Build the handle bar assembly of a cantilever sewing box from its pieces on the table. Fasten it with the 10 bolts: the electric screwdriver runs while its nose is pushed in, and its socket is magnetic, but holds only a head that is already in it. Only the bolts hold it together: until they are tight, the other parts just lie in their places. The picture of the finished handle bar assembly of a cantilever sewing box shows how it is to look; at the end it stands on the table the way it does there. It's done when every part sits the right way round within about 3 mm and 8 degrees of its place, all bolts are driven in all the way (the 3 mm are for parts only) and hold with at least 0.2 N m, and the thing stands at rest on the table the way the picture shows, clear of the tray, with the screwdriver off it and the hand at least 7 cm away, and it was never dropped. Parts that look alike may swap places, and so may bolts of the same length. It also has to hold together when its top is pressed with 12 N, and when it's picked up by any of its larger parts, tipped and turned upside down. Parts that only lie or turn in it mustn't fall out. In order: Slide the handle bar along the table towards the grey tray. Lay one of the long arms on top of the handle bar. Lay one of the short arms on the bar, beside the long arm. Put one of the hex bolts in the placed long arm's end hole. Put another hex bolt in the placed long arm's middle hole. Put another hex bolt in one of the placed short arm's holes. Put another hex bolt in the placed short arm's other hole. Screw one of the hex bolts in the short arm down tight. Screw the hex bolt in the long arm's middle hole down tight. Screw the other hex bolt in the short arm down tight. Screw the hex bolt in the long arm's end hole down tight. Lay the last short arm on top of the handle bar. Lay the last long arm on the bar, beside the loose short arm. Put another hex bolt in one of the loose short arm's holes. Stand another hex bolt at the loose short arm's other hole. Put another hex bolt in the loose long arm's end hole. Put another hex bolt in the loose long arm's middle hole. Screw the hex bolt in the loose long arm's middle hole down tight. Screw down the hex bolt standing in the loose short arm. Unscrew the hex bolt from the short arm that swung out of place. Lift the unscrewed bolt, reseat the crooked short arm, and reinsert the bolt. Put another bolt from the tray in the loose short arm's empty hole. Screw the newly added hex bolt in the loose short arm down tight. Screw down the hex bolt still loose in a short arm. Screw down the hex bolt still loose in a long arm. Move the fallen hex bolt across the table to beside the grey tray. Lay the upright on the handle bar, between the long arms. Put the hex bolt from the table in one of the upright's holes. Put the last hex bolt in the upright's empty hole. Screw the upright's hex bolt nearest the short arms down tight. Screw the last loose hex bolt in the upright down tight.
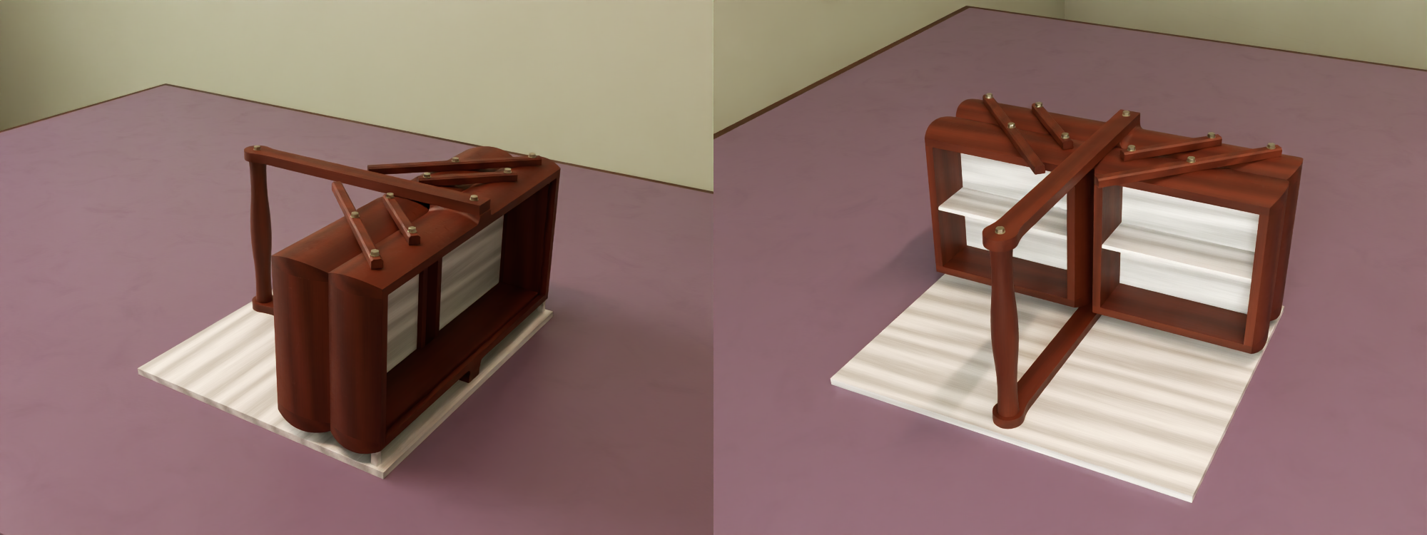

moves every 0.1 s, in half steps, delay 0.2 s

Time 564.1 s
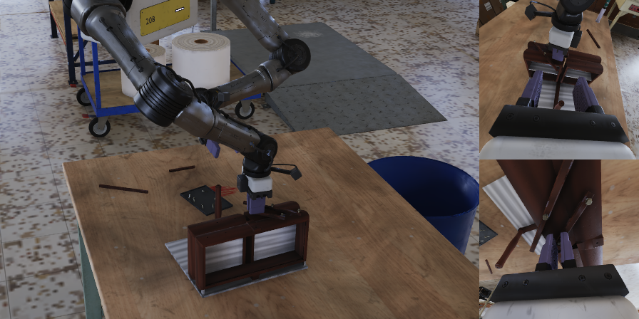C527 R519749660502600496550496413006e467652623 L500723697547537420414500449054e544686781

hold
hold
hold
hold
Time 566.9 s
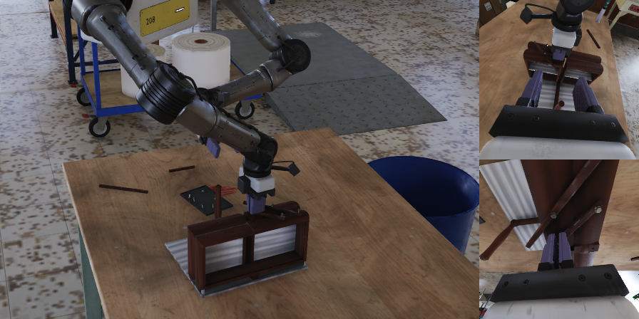C527 R519749660502600496551496414005e467651623 L500723697548537420414500449054e544686781

hold
hold
hold
hold
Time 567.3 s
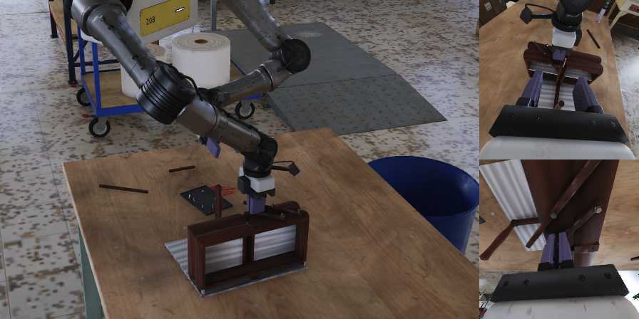C527 R519749660502600496551496414005e467651623 L500723697548537420414500449054e544686781

hold
hold
hold
hold
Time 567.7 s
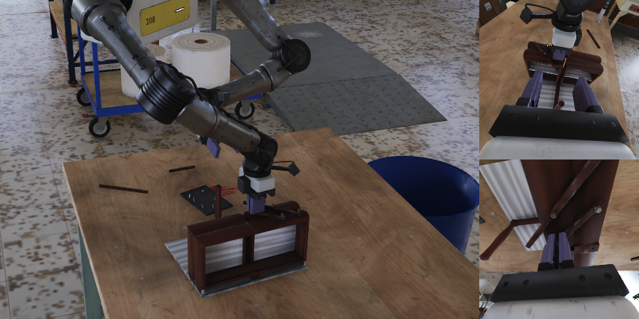C527 R519749660502600496551496414005e467651623 L500723697548537420414500449054e544686781

hold
hold
hold
hold
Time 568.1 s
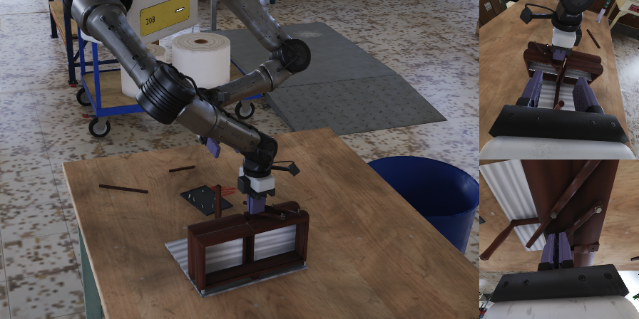C527 R519749660502600496551496414005e467651623 L500723697548537420414500449054e544686781

hold
hold
hold
hold
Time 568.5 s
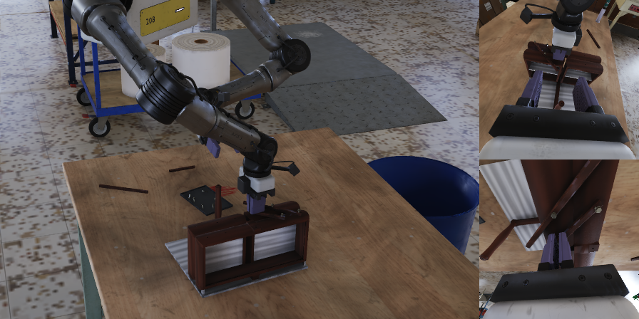C527 R519749660502600496551496414005e467651623 L500723697548537420414500449054e544686781

hold
hold
R499502502 L500508484500494500500
R499506502 L502522459500480500500
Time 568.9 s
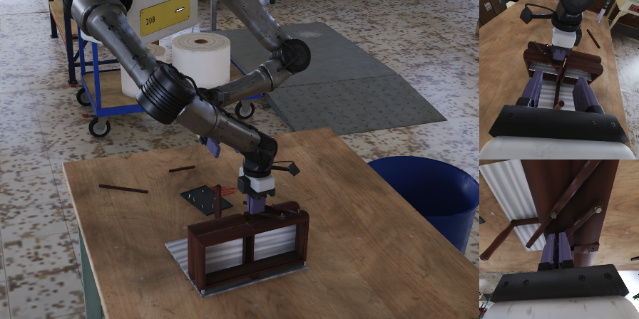C527 R519749660502600496551496414005e467651623 L500723697548537421414500448054e544686781

R499512502 L502530440500470500500
R499516502 L503534436500468500500
R499520502 L504534445500470500500
R499526502 L501530456502474501500
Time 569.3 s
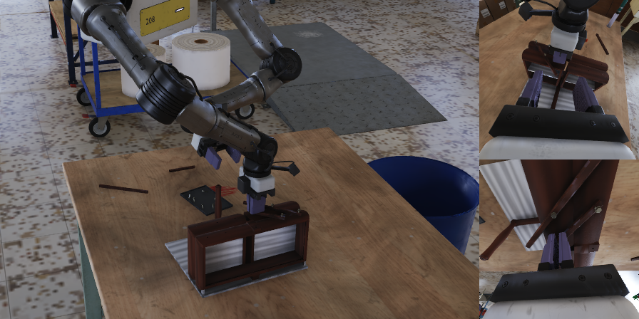C527 R519749660502600496551496414005e467652623 L501729686562537430425500434054e534693771

R497528500500516500500 L502522470502482501500e464510463
R497530500500544500500 L503512481500490500500
R497532500500570500500 L502506491500494500500
R499532502500588500500
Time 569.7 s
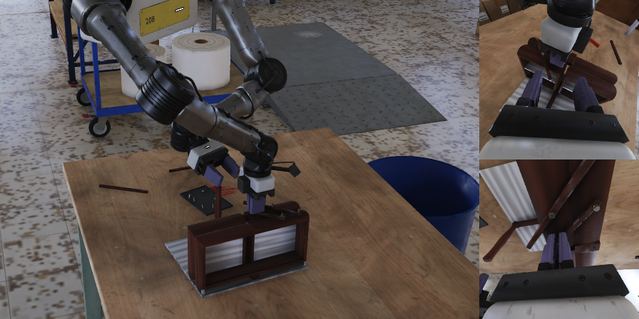C527 R519749660500600496531497405005e467652623 L501734677571537440436500423054e525695763

R499532502500596500500
R499532502498596499500
R496532502498586499500e488532508
R495532503500570500500
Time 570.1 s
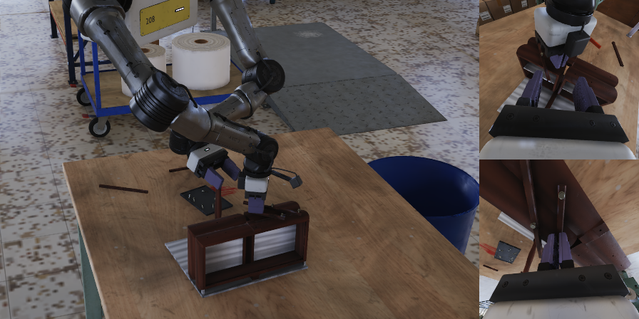C527 R518749660498600497465496406005e463657623 L501734677571537441436500423054e525696762

R496532505500552500500
R495532506500534500500
R495532506500520500500 L499500504
hold
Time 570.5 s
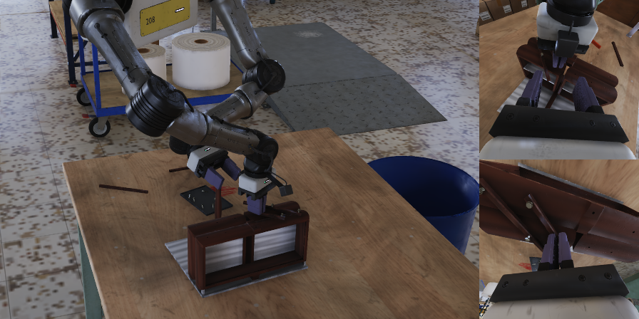C527 R518749661497600498438496422005e461659623 L501734677571537441436500423054e525696762

hold
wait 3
L500500503
R492534506 L506504500
R490536505 L514508493
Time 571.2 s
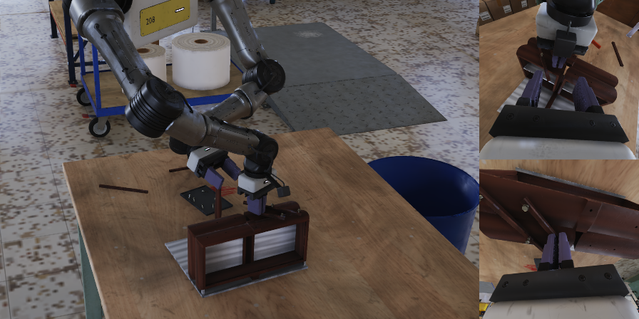C527 R518749661497600498435496424005e461659623 L501734677571537441436500423054e525696762

R490540505500502500500 L520512486
R489540504 L526514480
R489542504 L528514480
L528514480
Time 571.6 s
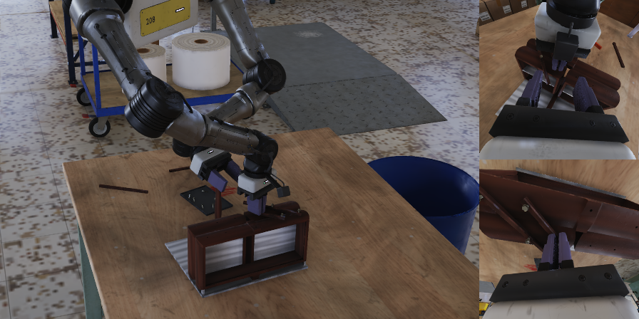C527 R518749661497600498435497424005e461660623 L505736674572537441436500423054e525695761

L527514478
L526514480
L519512485
L514510491
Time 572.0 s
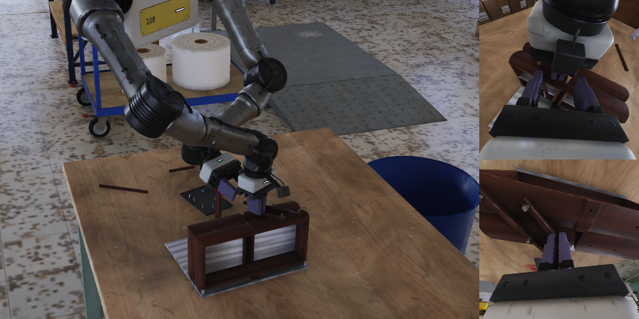C527 R518749661497600498435497424005e461660623 L511739668572537441437500423054e526694758

L510508495
L507506498500500500460
L504504501500500500460
L502502501500500500460
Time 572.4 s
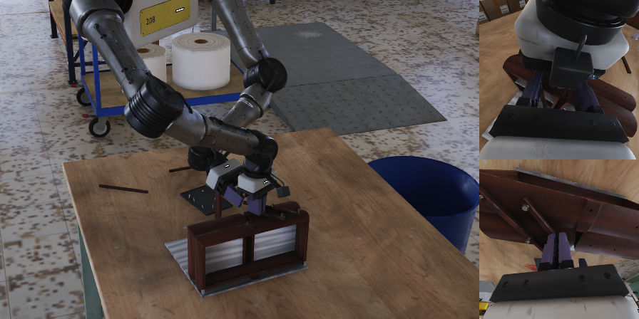C527 R518749661497600498435497424005e461660623 L515741665572537441437499423054e525693757

L499502504500500500460
L499502504502500501460
L498502506
hold
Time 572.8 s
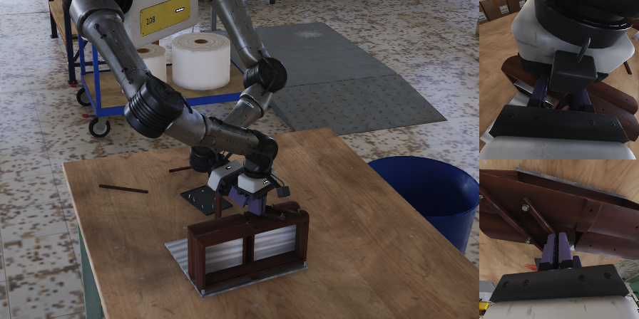C527 R518749661497600498435496424004e461660623 L515741664572537441436500423032e525693757

hold
hold
hold
hold
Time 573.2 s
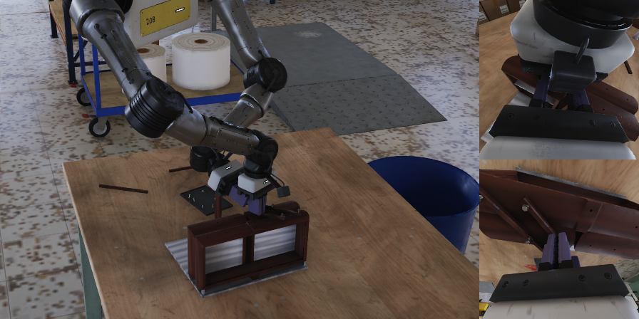C527 R518749661497600498435496424004e461660623 L515741664572537441436500423032e525693757

hold
hold
hold
hold
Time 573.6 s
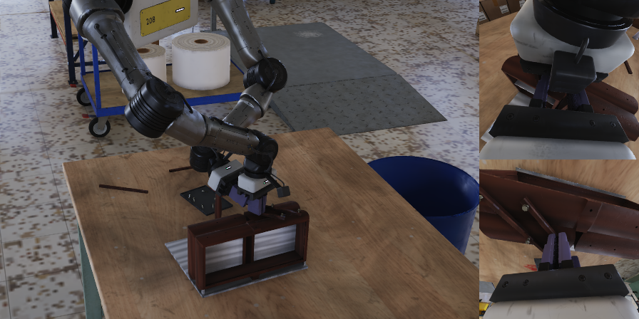C527 R518749661497600498435496424004e461660623 L515741664572537441436500423032e525693757

hold
R489542504500510500500 L498502506500508500500
R489542504500524500500 L500502506500522500500
R489542504500536500500 L502502507500534500500e547476520
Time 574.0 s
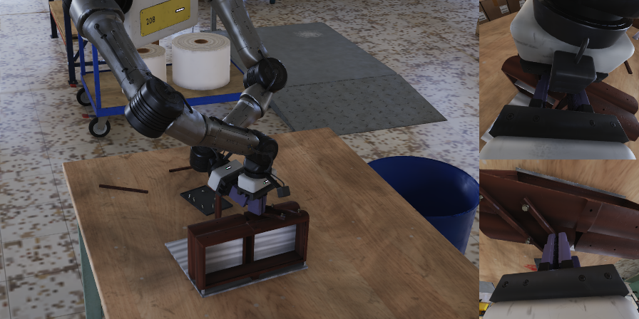C527 R518749661497600498434497425004e461660623 L515741665570537440435500424032e526693757

R489542504500540500500 L502500507500538500500
R489542504500540500500 L502500507500538500500
R490542505500540500500 L502500507499538502500
R490540505500540500500 L503500505499538502500
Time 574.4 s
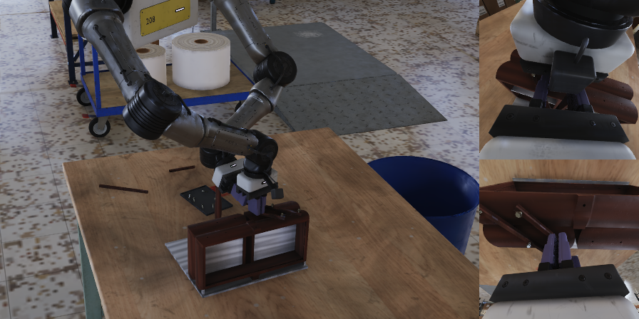C527 R518749661497600499417496445005e459662623 L516741665552537423417500444032e536687762

R491540508500538500500 L502500504500536500500
R491540508500538500500 L502500504500536500500
R492540509500540500500 L502500504500538500500
R492540509500540500500e497524513 L503500505500538500500e532468507
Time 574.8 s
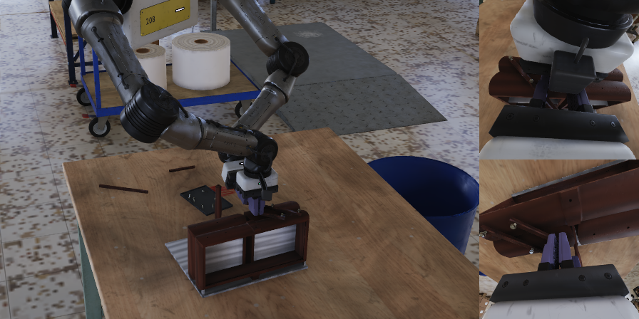C527 R518749661496600499405496470005e457664623 L517741666529537412405499468032e544682765

R492540509501538498500 L503500505500538500500
R495540509501538498500 L503500503500536500500
R495540509500538500500 L503500503500536500500
R495540509500536500500 L503500503499534502500
